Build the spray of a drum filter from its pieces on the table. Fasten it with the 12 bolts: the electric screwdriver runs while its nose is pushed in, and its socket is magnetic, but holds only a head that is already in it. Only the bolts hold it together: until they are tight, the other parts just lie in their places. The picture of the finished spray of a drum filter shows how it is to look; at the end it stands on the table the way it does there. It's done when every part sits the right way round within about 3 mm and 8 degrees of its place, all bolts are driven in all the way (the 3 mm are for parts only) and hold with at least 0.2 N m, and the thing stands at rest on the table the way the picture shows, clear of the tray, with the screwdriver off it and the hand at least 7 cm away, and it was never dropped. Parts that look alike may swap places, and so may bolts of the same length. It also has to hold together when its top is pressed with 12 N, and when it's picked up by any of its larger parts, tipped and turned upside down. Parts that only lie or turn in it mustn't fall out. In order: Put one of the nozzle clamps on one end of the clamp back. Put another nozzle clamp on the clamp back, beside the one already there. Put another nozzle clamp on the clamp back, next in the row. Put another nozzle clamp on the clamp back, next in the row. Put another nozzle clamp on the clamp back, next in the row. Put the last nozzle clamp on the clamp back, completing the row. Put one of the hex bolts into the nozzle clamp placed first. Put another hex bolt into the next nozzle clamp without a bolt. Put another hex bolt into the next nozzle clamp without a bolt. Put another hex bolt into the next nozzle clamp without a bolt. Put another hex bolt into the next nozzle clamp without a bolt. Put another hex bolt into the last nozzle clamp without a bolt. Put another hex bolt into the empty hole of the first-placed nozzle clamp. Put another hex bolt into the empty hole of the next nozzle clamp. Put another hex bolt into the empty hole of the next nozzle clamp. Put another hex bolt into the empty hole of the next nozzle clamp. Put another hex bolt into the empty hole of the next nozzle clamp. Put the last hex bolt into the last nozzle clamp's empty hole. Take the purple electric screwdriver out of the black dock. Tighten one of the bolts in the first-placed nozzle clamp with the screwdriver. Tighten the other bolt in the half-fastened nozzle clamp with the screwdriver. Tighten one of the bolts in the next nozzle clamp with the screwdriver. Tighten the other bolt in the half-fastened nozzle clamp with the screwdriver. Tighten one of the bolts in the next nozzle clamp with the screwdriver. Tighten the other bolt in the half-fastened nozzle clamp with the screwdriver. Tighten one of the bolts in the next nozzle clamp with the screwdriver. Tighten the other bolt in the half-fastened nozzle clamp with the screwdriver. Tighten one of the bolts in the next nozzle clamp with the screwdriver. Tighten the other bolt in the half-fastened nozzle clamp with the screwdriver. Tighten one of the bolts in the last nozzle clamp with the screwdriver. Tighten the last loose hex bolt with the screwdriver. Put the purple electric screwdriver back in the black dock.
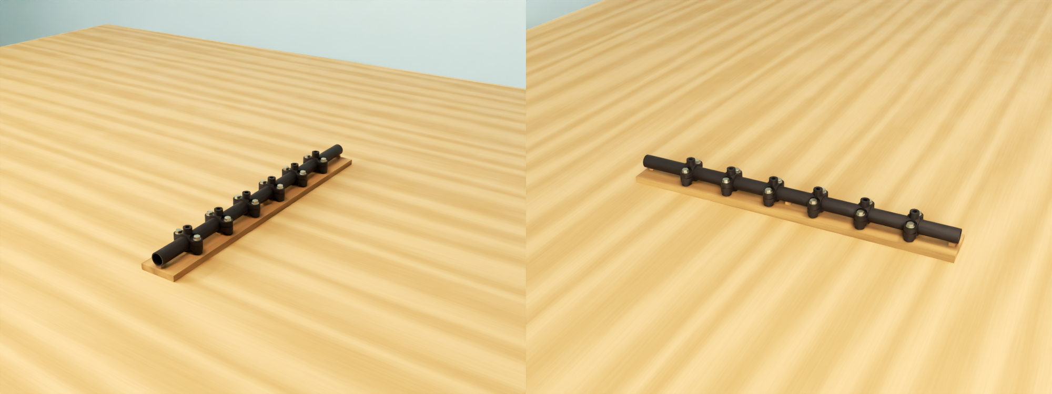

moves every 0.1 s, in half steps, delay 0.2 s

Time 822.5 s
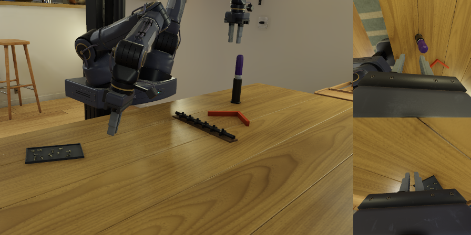C518 R457589477473596507478501403011e483513546 L568534640499600500560501420039e509460689

R429514471508518524500
R435518472506512518500
R447516478503508510500
R465512487
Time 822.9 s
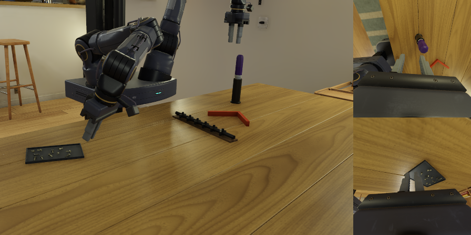C518 R442592470456588518463501407011e476525535 L568534640499600500559501420039e509461689

R481506492
hold
hold
hold
